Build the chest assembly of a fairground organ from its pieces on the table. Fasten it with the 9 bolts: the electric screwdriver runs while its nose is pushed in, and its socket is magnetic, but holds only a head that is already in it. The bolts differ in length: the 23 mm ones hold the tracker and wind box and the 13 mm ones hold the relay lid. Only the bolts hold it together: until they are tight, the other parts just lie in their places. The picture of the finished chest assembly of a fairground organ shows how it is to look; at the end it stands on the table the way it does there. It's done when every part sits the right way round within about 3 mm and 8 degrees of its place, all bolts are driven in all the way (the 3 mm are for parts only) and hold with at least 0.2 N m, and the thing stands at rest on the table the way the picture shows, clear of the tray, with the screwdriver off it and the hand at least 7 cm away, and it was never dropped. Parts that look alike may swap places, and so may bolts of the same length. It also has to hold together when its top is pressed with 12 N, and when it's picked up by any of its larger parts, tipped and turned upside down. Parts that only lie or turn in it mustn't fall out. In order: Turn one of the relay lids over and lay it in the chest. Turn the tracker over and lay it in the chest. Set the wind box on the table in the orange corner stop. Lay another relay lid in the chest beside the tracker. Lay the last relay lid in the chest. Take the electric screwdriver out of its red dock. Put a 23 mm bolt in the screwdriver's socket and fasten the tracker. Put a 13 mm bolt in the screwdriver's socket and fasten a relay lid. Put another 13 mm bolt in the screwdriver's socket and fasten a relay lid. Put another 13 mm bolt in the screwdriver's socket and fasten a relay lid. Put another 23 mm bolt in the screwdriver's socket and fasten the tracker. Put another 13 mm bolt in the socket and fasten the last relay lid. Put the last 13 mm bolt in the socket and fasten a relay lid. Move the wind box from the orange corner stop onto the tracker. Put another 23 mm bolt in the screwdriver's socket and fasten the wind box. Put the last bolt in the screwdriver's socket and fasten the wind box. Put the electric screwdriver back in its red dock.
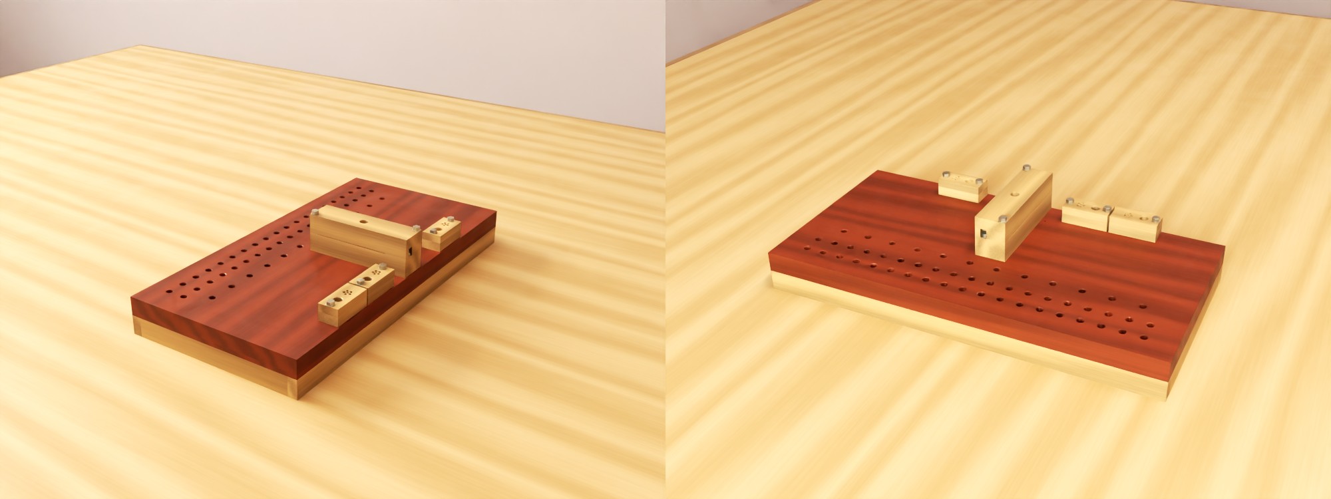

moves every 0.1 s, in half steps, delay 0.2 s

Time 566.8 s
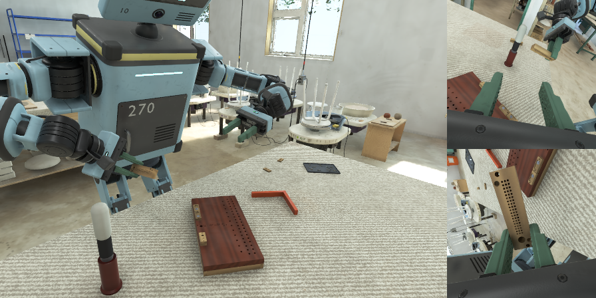C521 R447581415557560557475578443023e342530373 L509561440432524431427486567050e556545555

R588472542482474440500 L512476522479500506500
R592472541480476439500 L506490509491500504500
R592470543480480439500
R592468541480484439500
R592464541478486439500 L500500500
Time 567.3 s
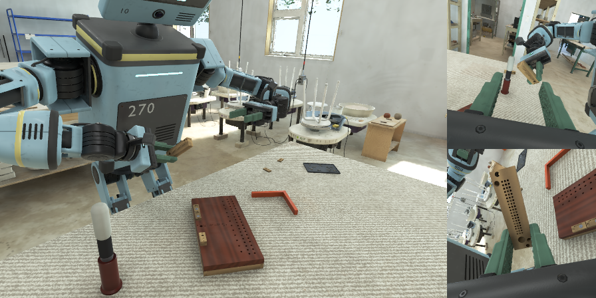C521 R471573427566536566533565432023e364538363 L514551449429501429429500571050e551548565

R594464543478488439500
R594466543479492443500
R585470538482496451500
R571474529486500460500
R548482517490500471500
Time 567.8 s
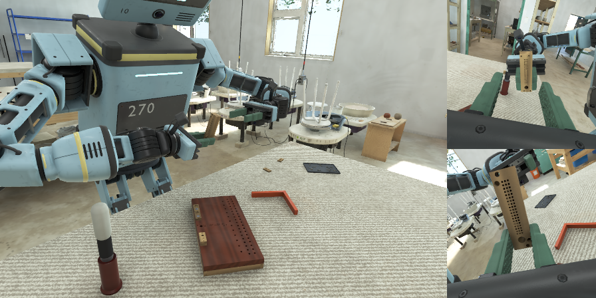C521 R498563440570508571569518430023e393561366 L514551449429500429429500571050e551549565

R526488509495500483500
R511494504 L495500497
L488502490
L480502483
L475500478
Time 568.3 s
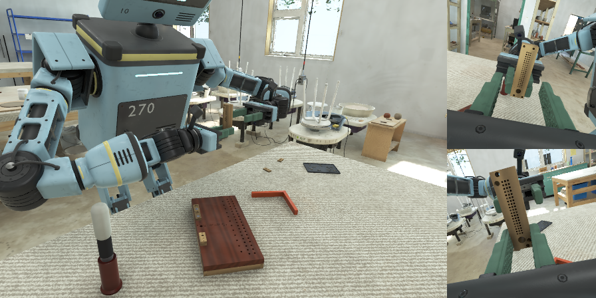C521 R507560444571499571571500429023e400567370 L513551449429500429429500571050e551549565

L475498474
L475500476
L480500483
L490500490
L495500495
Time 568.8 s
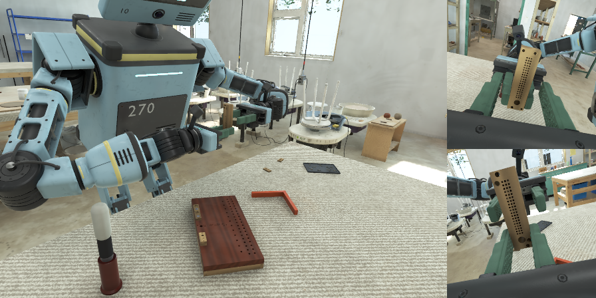C521 R507560444571500570570500429023e400567370 L507552443429500429429499571050e553552559

hold
hold
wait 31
L500500500500500500460
L500500500500500500460
L500500500500500500460
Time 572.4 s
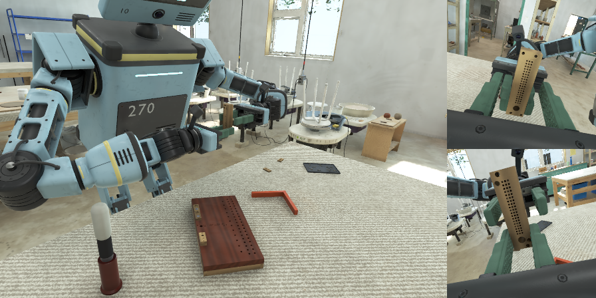C521 R507560444571500571571500429023e400567370 L506552441429500429429500571050e553553557

L500500500500500500467
hold
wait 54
R500500500500500498516
hold
hold
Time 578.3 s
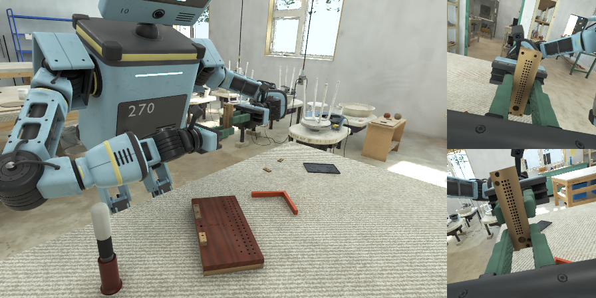C521 R507560443571500570570501429023e400567370 L506552442429500429429500571024e553553557

hold
hold
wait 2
R497500496
R493500493
R485500485
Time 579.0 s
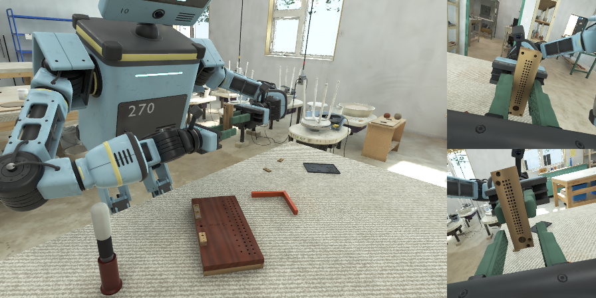C521 R507560443571499570570500429039e400568370 L506552441429500429429500571024e553553557

R475500476498500500500 L500500500
R459500469498500502500 L502500502
R443502468496500503500 L505502505
R426506468493500505500 L509508506507500503500
R413508470489500508500 L509516506517500505500
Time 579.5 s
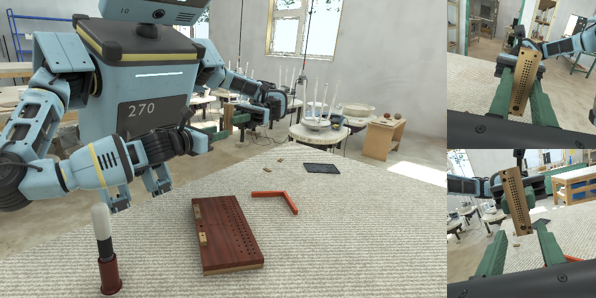C521 R500560437571501570570500429039e392568369 L506552442429500429429500571024e553553557

R404512470486498511500e397444494 L506526499532498508500
R398514467484498513500 L500538490547496509500
R397516463484498513500 L495546483557494511500
R399520461483498516500 L491552477564490514500
R398520459481498516500 L491552475566484514500
